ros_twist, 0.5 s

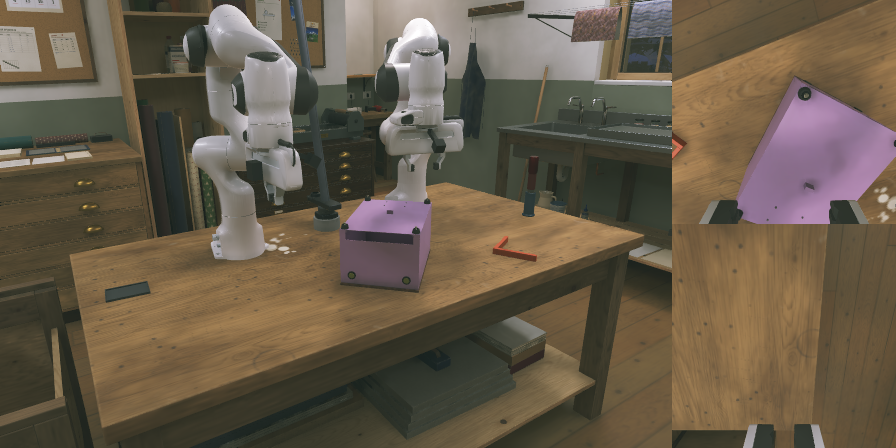R 611 -461 330, 0 0 -100, 100 0 0, 13. L 568 -20 333, 0 0 -100, -34 -94 0, 58. Camera 1519 -845 592, -82 48 -32, 51 86 -3

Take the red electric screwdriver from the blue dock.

right_twist: {linear: {x: 0.000, y: 0.000, z: 0.000}, angular: {x: 0.00, y: 0.00, z: 0.00}}
right_gripper: {position: 0.013}
left_twist: {linear: {x: 0.041, y: 0.223, z: 0.043}, angular: {x: 0.01, y: 0.01, z: 0.18}}
left_gripper: {position: 0.057}
